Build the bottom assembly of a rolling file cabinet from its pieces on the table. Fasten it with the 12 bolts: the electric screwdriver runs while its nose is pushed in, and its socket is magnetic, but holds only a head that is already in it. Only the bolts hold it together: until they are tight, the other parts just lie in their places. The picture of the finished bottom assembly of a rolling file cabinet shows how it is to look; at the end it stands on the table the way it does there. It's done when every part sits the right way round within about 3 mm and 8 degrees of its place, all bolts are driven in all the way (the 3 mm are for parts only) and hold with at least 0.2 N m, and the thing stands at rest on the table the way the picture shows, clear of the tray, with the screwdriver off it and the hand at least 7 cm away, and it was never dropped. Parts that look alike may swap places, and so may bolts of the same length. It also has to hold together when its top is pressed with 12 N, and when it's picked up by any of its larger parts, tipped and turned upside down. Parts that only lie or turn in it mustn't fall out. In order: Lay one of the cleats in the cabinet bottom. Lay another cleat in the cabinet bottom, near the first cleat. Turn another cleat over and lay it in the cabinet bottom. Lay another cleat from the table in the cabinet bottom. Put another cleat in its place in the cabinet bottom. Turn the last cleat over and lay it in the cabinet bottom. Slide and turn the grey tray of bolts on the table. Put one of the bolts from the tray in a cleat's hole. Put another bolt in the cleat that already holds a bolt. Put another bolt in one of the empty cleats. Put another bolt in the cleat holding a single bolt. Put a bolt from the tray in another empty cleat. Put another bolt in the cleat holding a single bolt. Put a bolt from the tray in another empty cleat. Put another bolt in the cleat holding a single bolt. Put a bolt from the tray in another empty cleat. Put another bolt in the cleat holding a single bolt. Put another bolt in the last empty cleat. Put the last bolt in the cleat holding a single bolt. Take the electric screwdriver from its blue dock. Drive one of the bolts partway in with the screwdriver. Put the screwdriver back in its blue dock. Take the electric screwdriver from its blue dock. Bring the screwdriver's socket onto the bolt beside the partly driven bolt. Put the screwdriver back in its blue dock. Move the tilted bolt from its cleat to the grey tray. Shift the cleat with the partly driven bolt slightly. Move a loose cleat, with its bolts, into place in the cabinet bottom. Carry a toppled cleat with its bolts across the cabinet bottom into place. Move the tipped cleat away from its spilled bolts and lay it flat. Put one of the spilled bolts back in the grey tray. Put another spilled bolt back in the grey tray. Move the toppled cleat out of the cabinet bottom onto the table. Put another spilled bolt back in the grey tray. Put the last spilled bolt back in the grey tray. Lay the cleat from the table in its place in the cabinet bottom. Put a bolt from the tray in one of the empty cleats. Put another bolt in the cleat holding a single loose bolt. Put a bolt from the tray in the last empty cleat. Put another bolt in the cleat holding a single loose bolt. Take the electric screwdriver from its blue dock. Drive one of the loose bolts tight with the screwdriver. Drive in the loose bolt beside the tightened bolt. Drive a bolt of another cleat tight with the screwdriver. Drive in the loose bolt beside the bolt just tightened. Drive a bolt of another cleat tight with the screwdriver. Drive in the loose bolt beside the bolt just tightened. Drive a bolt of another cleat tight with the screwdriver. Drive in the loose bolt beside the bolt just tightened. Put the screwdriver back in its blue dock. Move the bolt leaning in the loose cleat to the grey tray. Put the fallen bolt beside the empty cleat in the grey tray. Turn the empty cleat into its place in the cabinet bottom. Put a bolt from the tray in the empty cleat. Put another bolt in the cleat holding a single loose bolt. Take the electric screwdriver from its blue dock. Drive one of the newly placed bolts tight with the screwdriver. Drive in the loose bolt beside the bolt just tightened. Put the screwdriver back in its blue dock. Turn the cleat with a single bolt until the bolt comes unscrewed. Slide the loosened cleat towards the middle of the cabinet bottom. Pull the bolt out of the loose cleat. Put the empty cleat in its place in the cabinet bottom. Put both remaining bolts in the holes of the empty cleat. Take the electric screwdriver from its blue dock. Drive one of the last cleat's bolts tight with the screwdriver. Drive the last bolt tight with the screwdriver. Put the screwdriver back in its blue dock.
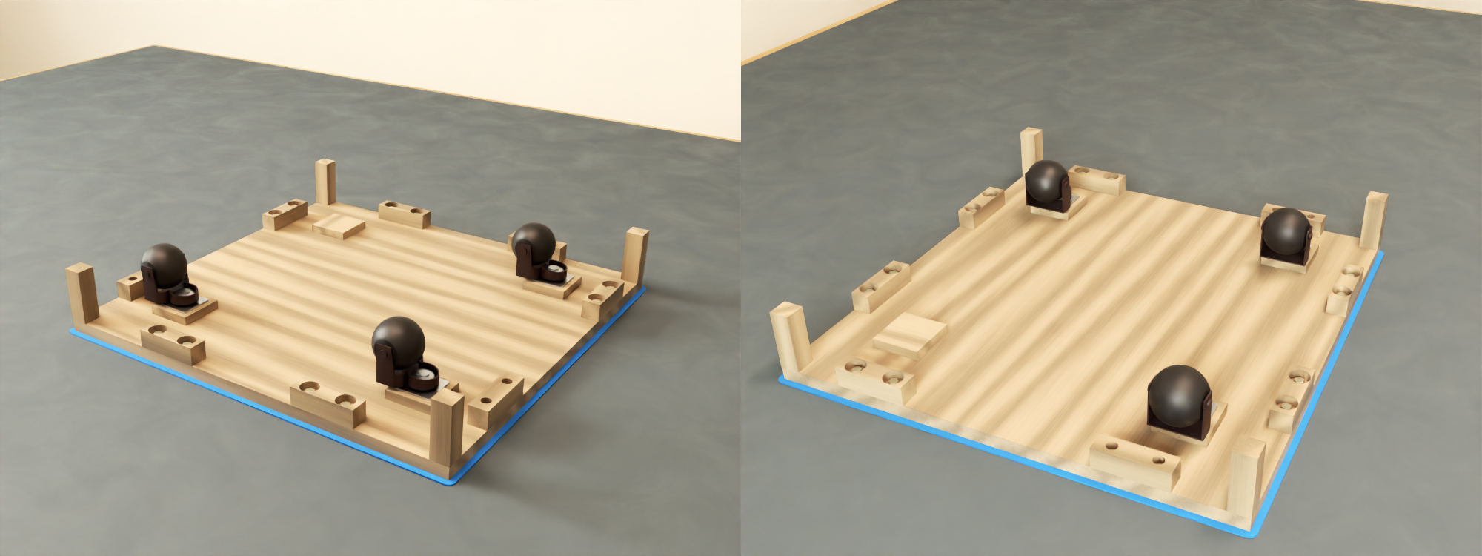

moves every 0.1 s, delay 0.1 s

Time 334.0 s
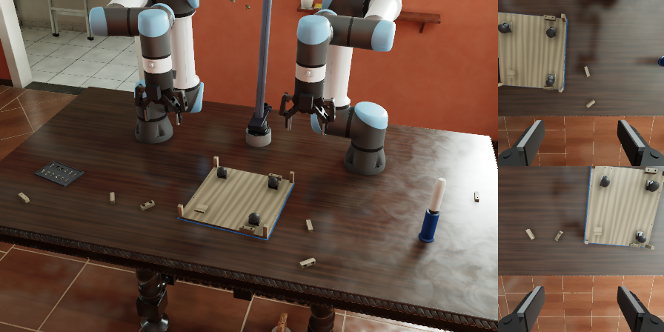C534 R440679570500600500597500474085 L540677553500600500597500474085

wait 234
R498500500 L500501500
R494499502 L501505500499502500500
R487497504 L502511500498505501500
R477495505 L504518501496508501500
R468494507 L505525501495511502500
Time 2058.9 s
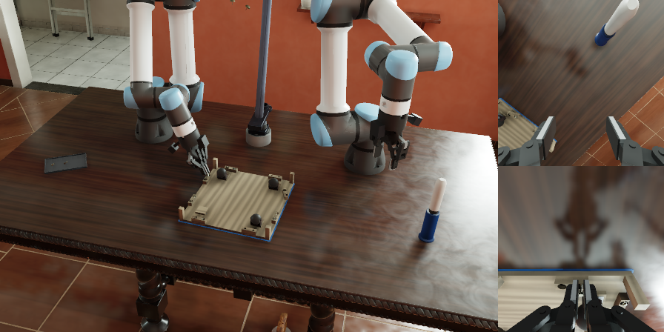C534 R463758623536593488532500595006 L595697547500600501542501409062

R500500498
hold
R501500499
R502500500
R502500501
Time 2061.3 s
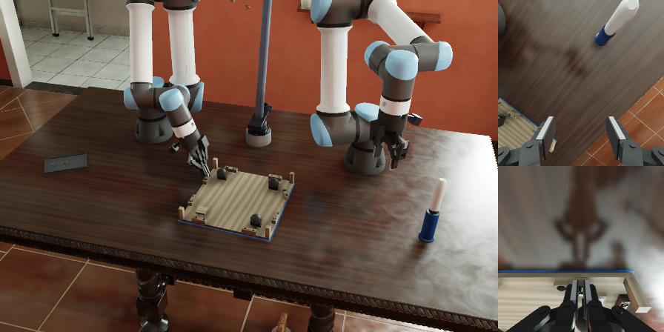C534 R463758623536593488532500595010 L595697547500600501542501409062

hold
hold
hold
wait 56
R499498500
R499495500
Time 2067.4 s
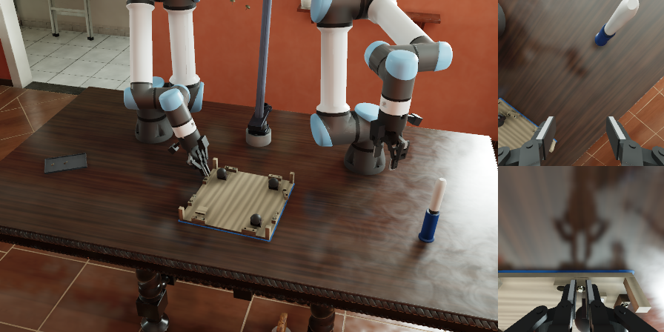C534 R463758623536593488532500595011 L595697547500600501542501409062

R499489500500501501500
R498483500501503503500
R491477500502505505500
R484473499503508507515
R474475500504511509500
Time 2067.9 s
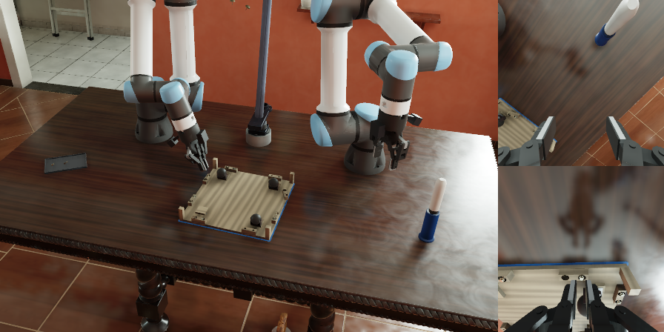C534 R460750623530594487538500593011 L595697547500600501542501409062

R465481501506512511500
R457489501507513512500
R452495502507513512500
R448499503508513511500
R445500503508514511500
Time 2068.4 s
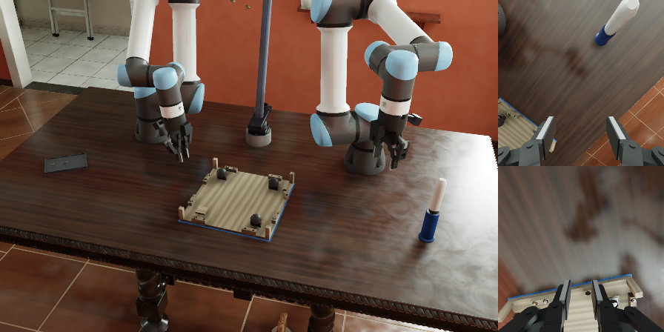C534 R442743624512599492556500583026 L595697547500600501542501409062

R446501504509514511500
R447501504510514511500
R447501503510514511500
R447500503510514510500
R447500503511513509500
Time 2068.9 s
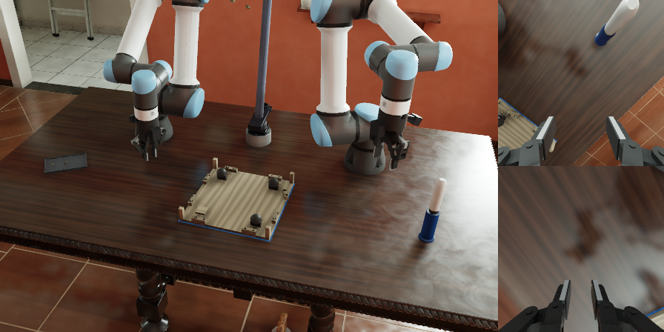C534 R410743626493599509577500564026 L595697547500600501542501409062

R447500503511513509500
R447501504512514508500
R448500504512514507500
R448500503512513507500
R449500502513513507500
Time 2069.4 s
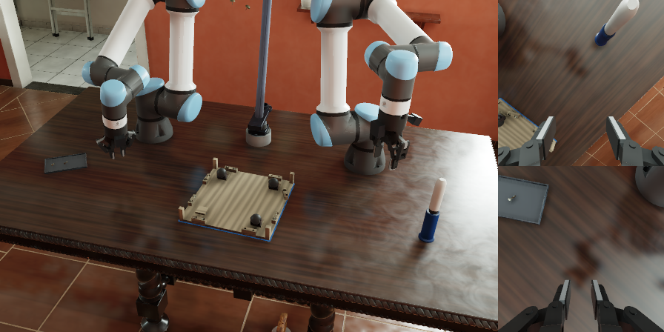C534 R382742628486594532591499542026 L595697547500600501542500409062

R448500502513513506500
R446500502513514505500
R446501503513514504500
R448501503513513503500
R449501504514513503500
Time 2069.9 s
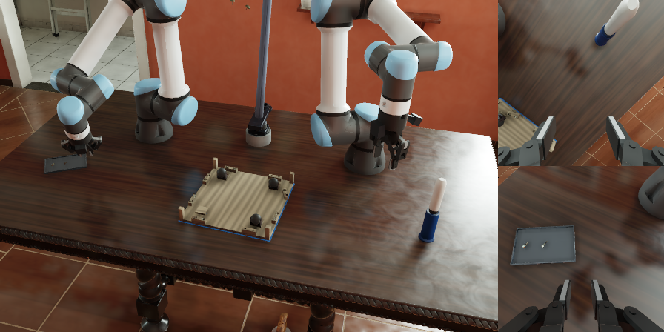C534 R354742630490582556598500518026 L595697547500600501542500409062

R449501504514513502500
R450502503514513501500
R452504503514513500500
R459512503513513500500
R466521503513513499500
